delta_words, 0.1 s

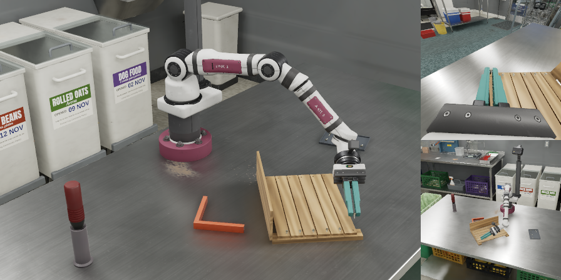R 338 891 1333, -5 38 -92, -100 3 6, 6. Camera 952, -1 45 89, 100 3 0

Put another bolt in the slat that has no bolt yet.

R left 2 down 13 near 11 ccw 1 tipleft 1 close 6
